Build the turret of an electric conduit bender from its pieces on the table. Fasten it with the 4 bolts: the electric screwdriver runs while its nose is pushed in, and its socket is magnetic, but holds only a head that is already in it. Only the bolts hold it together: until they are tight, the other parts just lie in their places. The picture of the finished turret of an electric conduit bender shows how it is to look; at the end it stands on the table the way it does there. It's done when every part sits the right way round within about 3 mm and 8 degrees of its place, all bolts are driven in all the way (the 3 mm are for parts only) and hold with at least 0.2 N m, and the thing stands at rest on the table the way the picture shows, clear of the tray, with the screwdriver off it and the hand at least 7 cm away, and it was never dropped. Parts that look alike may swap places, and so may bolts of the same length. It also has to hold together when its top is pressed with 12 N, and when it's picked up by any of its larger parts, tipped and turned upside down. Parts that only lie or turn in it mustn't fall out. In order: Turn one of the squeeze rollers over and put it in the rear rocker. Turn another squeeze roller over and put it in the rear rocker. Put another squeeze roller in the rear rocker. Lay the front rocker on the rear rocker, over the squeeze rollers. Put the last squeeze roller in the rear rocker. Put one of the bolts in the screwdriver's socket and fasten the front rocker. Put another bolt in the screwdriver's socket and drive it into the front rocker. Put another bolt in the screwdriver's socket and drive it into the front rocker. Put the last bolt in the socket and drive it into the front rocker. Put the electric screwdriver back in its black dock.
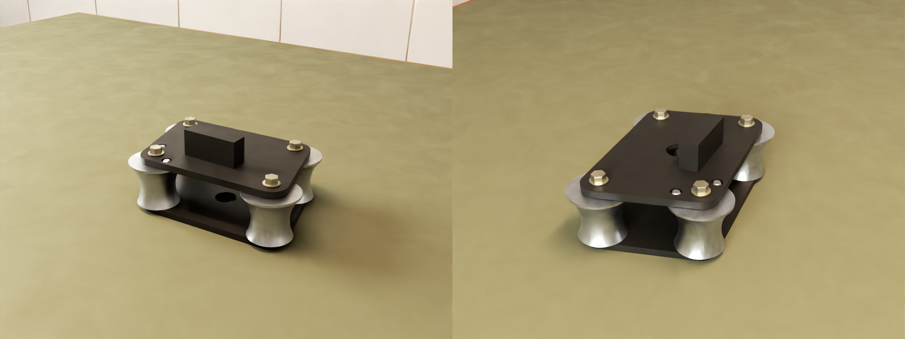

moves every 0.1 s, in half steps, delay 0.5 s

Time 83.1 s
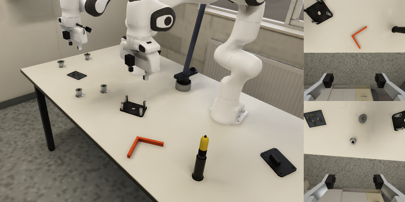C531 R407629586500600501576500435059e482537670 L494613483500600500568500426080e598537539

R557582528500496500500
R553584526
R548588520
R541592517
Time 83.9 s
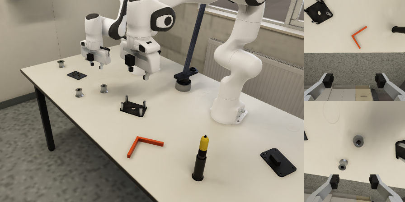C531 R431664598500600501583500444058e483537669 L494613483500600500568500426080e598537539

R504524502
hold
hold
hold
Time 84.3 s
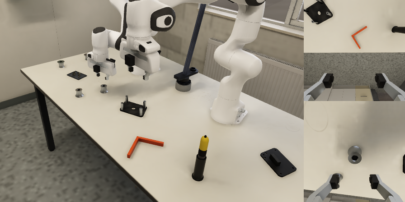C531 R436681600500600501583500444058e474540658 L494613483500600500568500426080e598537540

hold
hold
hold
hold
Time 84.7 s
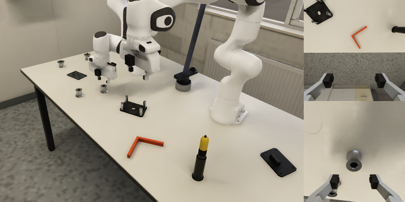C531 R436684600500600501583500444058e472541655 L494613483500600500568500426080e598537539

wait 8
R500502500
R500508500
R500516500
R498528501
R499538503
R501540502
R500536500
R499524498
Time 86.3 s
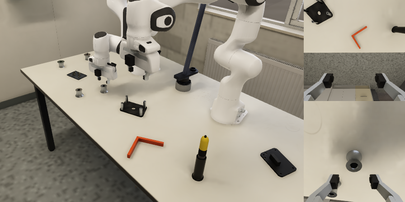C531 R436685600500600501583500444058e471542654 L494613483500600500568500426080e598537539

R500514500500500500460
R500504500498500501460
R501502502500500500460
R500500500500500500460
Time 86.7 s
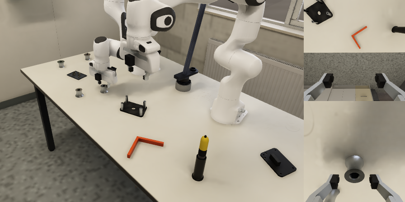C531 R436693601500600501583500444058e465546647 L494613483500600500568500426080e598537539

R500500500500500500460
R500500500500500500490
R500500500500500500490
R500500500500500500490
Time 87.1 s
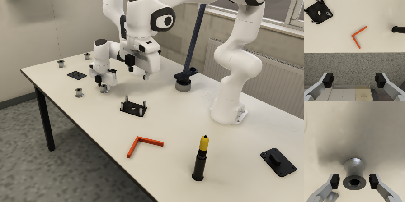C531 R436695601500600501583500444042e464547646 L494613483500600500568500426080e598537539

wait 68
R500496500 L498500501501500502500
R500486500499500498500 L496502505505500504500
R501470497496500498500 L492502510510500508500
R500450493490500492500 L488504515516500514500
R502436487485498488500 L484506519521500520488
R501426478481498481500 L481508526524500523500
R503422467476498477500 L479508527527500525500
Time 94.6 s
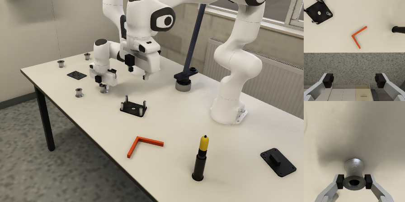C531 R436694601500600501583500444038e465546646 L494613483499600501568501426080e598537539

R504424457473500475500 L479506527527500525500
R505426450473498475500 L480506524528500527500
R504426446472498473500 L477506528528500527500
R507422442470498474500 L479506527530498526500
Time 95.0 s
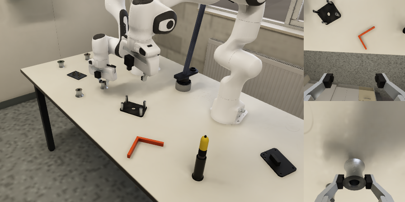C531 R437684599507599492583490445038e472541657 L491614487488598513567517427073e599537539

R507422439470498474500 L480506529530500526500
R508424436470498474500 L479506527528500527500
R507430435469498472500 L478508530527500525500
R505434436469500472500 L480506529529500524500
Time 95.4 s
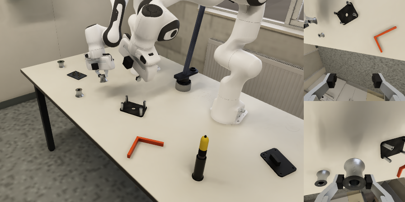C531 R438669590525593474580465451038e480538663 L487615492471590532560544433068e599537539

R509434438469498472500 L479506527530500526500
R511432437468498475500 L478504525528500527500
R511432434468500475500 L480506524527500525500
R513434433470500474500 L481506526530500526500
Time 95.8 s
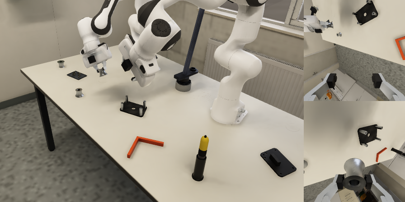C531 R440654577541580456571442461038e482538665 L482616498454574549550567445068e597538537

R513438433469498472500 L481504526530500526500
R515440432467498473500 L479502527530500526500
R519448432469500472500 L479498527529500524500
R525452430470500474500 L477498528529500524500
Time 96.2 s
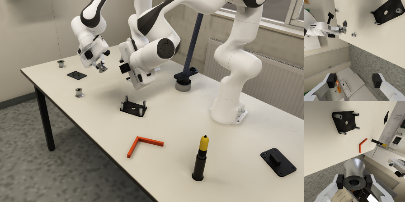C531 R442640564555559441559423477038e479538663 L477618504443553562535585460068e594539535

R530458430470500474500 L473498528526500524500
R533464431471500476500 L469500531521500520500
R536474436477502481500 L468498536516500514500
R535482446484502486500 L471498537510500508500
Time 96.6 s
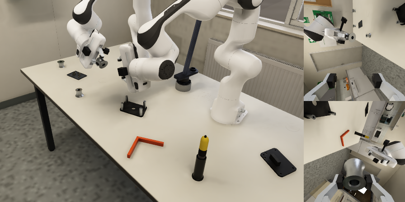C531 R445627550564534431544410496038e473540659 L473618510435527571518596480068e589541531

R530490461490500492500 L477500531505500504500
R516498476495500496500 L485500518
R507500489 L493500507
hold
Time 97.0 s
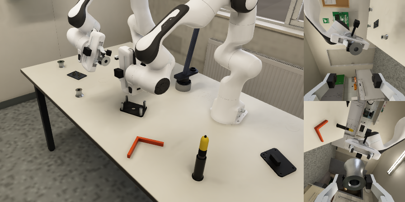C531 R451619536568508427528405515038e467543653 L467618516433505574503600496068e583543528

hold
R501498502499500498500
hold
R500500500
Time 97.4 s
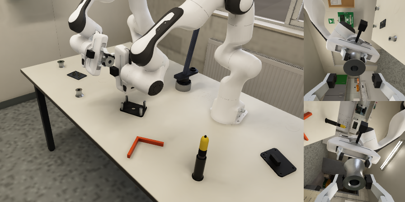C531 R456618528568501427523405521038e465545651 L463617521433500574500600500068e581544529

hold
hold
hold
hold
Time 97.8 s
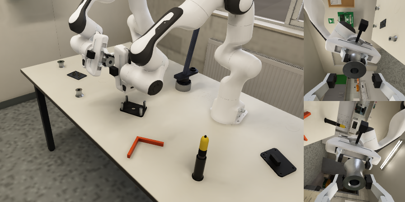C531 R456618528568500426523405521038e465545651 L463618521432500574500600500068e581544529

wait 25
L498500504
L494500509
L490502513
L486502516
L486500516
L487498513
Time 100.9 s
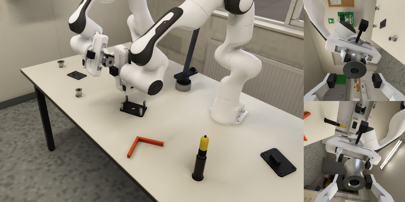C531 R456618528568500427523405521038e465545650 L463618521432500574500600500068e581544529

L493500507
L496502505500500500460
L499500503500500500460
L500500500500500500460
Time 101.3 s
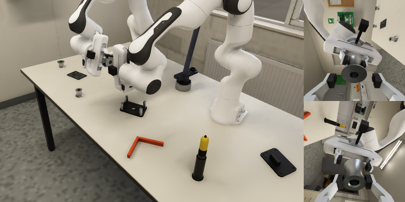C531 R456618528568500427523405521038e465545650 L460618524433500574500600500068e579544529

L500500500500500500460
L500500500500500500490
L500500500500500500490
L500500500500500500490
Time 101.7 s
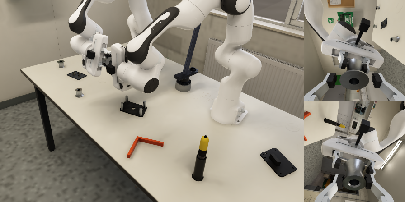C531 R456618528568500427523405521038e465545650 L459618526433500574500600500058e579544529

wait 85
R500498500500500500516
hold
hold
R500502500
hold
R495502508 L504500495499500498500
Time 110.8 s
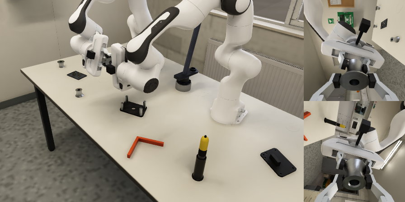C531 R456618528568500426523405521038e465545651 L459618526433500574500600500049e579544529

R487500517 L511502491496500498500
R472502531502500503500 L521506485491500494500
R462504542507500507500 L532510483487500490500
R451512551514500515500 L540518485479500485500
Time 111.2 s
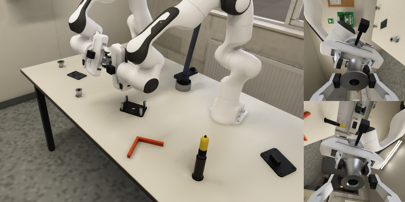C531 R456618528568500426523405521054e465545651 L459618526433500574500600500049e579544529

R448522553520500521504 L544530492473502479500
R448530553525498525500 L543538502471502476500
R448536553527498528500 L540544508471502476500
R451540554527498528500 L536544513469502477500
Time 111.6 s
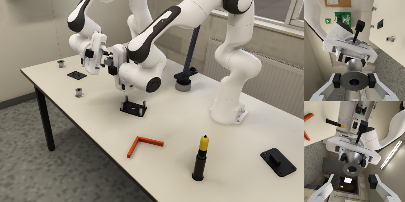C531 R451618534568503426525405519054e466543653 L463620523433508574505600494049e582543530

R453546553527498528500 L535546519469502477500
R451550551529498529500 L533546520469502477500
R448554549529498529500 L530548519471502476500
R449552548528498530500 L530546522471502476500
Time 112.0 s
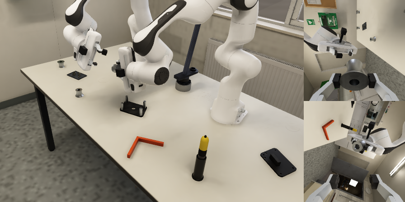C531 R441624545565526429541409504058e469541658 L472627522437533570520595474049e588540534

R453550550528498530500 L532546525469502477500
R452550548529498529500 L532544525469502477500
R451554546529498529500 L530544526471502476500
R456558546529498529500 L527548525471502476500
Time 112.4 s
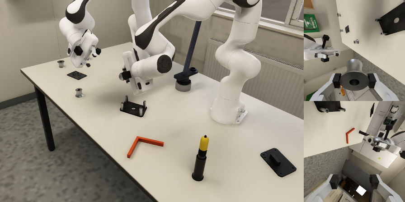C531 R430634556558552437558420487058e470541659 L479637526445557561535582455049e592539539

R460560546529498529500 L526548524469502477500
R461562543529498529500 L526548524469504477500
R461562540528498530500 L526548526471504476500
R464564536529498529500 L523552526471504476500
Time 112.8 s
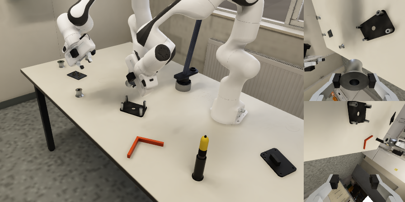C531 R420645566546574451573437474058e469541659 L486647530458577547547563439049e594538542

R466568533528498527500 L520552521471502476500
R469574531528496527500 L518552515474502476500
R474576530528496527500e464522473 L516554511475504478500
R479572523526498526500 L511554507477504481500
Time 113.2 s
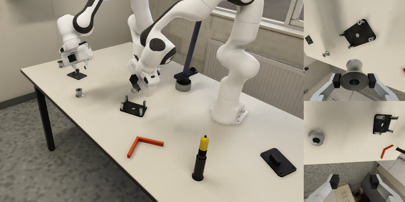C531 R411657576530590468584459465058e466542658 L491657535473592530555540427049e592538544

R483564515521498522500 L507550503481502484500
R491550508514498515500 L506538501489502490500
R493536504508498509500 L504526502494502494500
R498520501 L502514503
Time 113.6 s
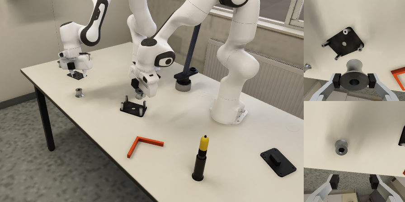C531 R405672583512599488590484461058e460546653 L495668539491599510559514420049e585541542

hold
hold
hold
hold
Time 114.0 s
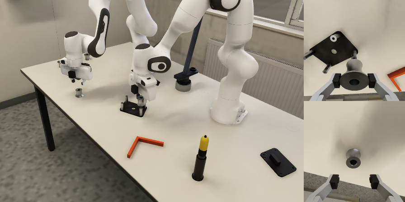C531 R402682585501600499592499460058e456550647 L496677539500600501558501419049e577544541

hold
hold
hold
hold
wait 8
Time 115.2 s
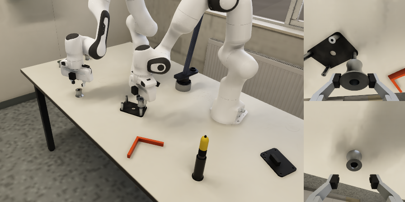C531 R402683585500600500592500461058e455550646 L496678539500600500558500419049e576544540

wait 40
R500504500502500499500 L500500500
R500514500 L500506500
R500526500 L500514500
R500536500 L498520501
R499540498501500502500 L498522501
R500538500 L500524500
R500528500 L500522500
R498518501 L500522500
R499508498500500500500 L500518500
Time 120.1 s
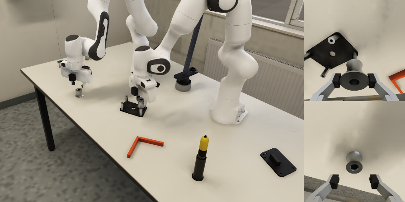C531 R402687585501600501592500461058e453553644 L496680539500600500558500419049e574545540

R500504500 L500518500
L500514500
L500510500
R500500500500500500460 L500504500
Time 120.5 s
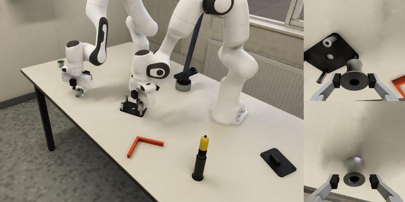C531 R402694585500600501592500461058e450556641 L496685540500600500558500419049e570547539

R500500500500500500460
R500500500500500500460
R500500500500500500460
R500500500500500500460
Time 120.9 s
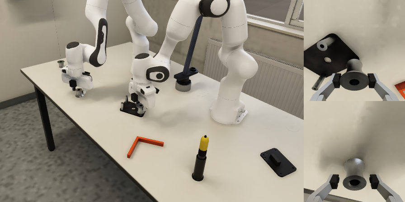C531 R402695585500600501592500461058e450557640 L496689540500600500558500419049e567549538

R498500501500500500490
R498500501500500500490
R498500501500500500490
hold
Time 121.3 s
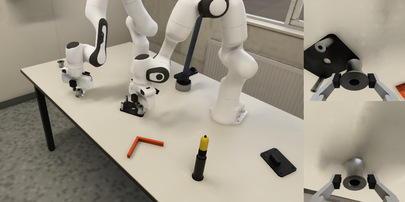C531 R402695585500600501592500461038e450557640 L496689540500600500558500419049e567549538

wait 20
L500500500
hold
L500502500
L500506500
L500512500
L500512500
L500512500
L500510500
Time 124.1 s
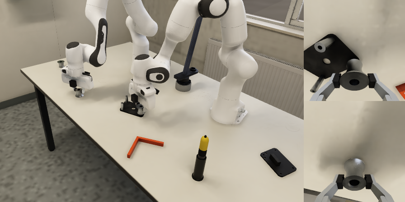C531 R402695585500600501592500461038e450557640 L496689540500600500558500419049e567549538

L500508500
hold
hold
hold
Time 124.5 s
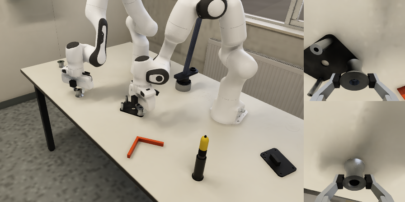C531 R402695585500600501592500461038e450557640 L496692539500600500558500419049e564551538

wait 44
L501504502
L501500502
L501498502
L501496502
hold
hold
L500500500
L500504500
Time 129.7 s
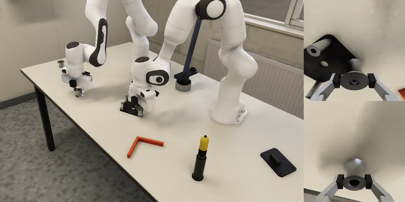C531 R402695585500600501592500461038e450557640 L496693539500600500558500419049e564551538

hold
L500504500
hold
hold
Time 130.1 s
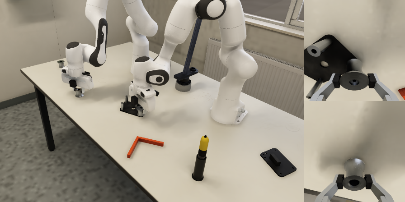C531 R402695585500600501592500461038e450557640 L496692540500600500558500419049e564551538

hold
hold
hold
hold
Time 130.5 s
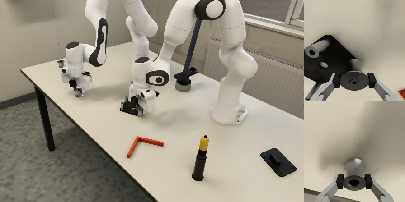C531 R402695585500600501592500461038e450557640 L496693540500600500558500419049e564551538

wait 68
L500502500500500500514
L500502500500500500510
hold
hold
R500496500 L500494500
R500488500 L500484500
R501472497498502497500 L500470500501500502500
R503450493493504493500 L499456498506498506500
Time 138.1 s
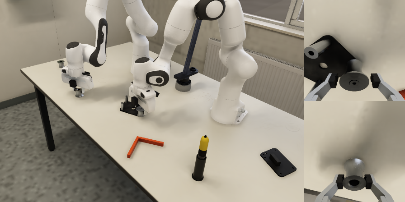C531 R402695585500600501592500461038e450557640 L496694540500600500558500419059e563552538

R507434489487504487500 L497444495511498510500
R512426481482506483500 L494438490518498515500
R520424476479508478500 L492436486523498519508
R527426472475510475500 L487436482526498524500
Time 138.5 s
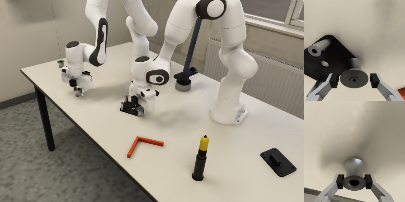C531 R402693585501600501592499460038e450555642 L496690540499600500558501419059e566550538

R532428468474510474500 L483436480529496524500
R535430465475508471500 L484438477528496523500
R537428461475508471500 L483438475528496523500
R539430460476508472500 L484440474531498523500
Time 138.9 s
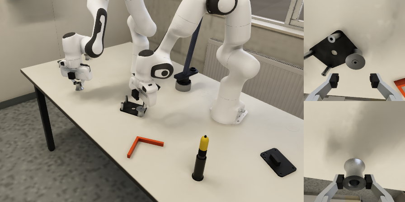C531 R404679582513599489589484457038e455549650 L495678538489599512558516420059e577544537

R542434458476508472500 L485440472531498523500
R544438457477508470500 L485440472529498524500
R544440457477508470500 L483442473529498524500
R543438455477506470500 L482442471531498523500
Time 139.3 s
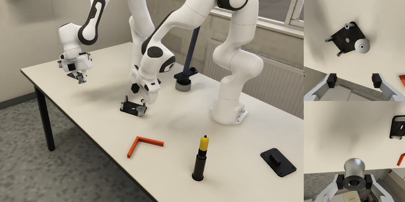C531 R412664575530591470580459457038e460544656 L492665533471591531555542427067e586540539

R543438455477506470500 L479444470531498523500
R544438454478506469500 L477444467531498523500
R546440453478506469500 L477444467531498523500
R545444451478504469500 L479444466531498523500
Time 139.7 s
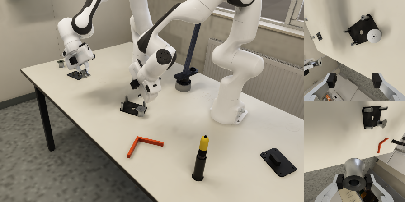C531 R421651566544577454567437460038e465542658 L488652528455575548545565440067e592539541

R545446451478504469500 L477444467532498522500
R546448448477504467500 L473444467532500522500
R546448446477504467500 L469444472531500523500
R546452446478504469500 L466446479531500523500
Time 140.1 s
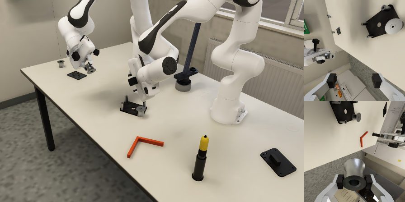C531 R430639556556558441550419469038e467541659 L484641522443555561533584456067e592539538

R549454446478502469500 L462450488530500522500
R552460447480502468500 L461458501529500520500
R551468450482502471500 L458468516525500518500
R548478452485500476500 L457482529516500511500
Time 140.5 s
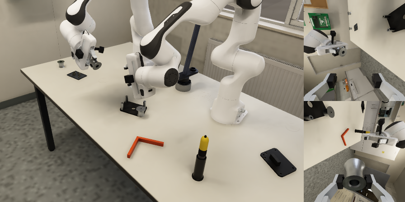C531 R439628546565534432529406481038e466542658 L478628515435530570518595476067e591540531

R542488458490500483500 L460492534509500506500
R532496468494500490500 L471498529
R523498481 L484500519
L492500510
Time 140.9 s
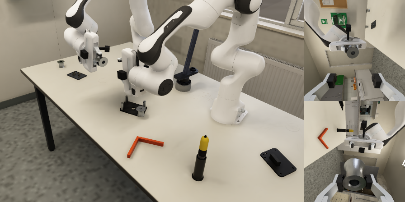C531 R449620535568511428509401494038e464544655 L470619515433506574503600495067e587543525

R503498498
L500502500
hold
R500498500
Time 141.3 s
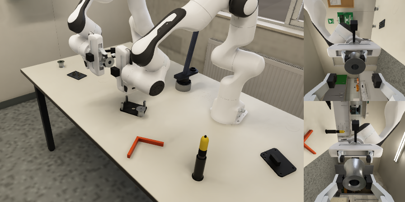C531 R456618528569501428501400499038e462545652 L464618521433501574500600499067e584544524

hold
hold
hold
hold
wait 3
